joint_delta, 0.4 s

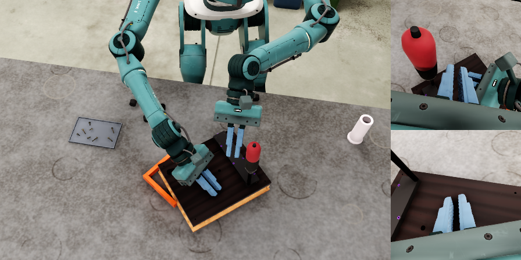R joints 73 27 -75 51 -77 44 -40, 710 -139 826, 49 57 -66, 75 -66 0, 11. L joints 90 -5 -80 54 -132 64 45, 681 -95 974, 72 -18 -67, -30 -95 -7, 10. Torso joints 297. Base. Camera 1154 -239 1830, -54 6 -84, 10 100 0

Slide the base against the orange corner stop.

R507503498508496503511500 L507523503553503526514492 B500500500
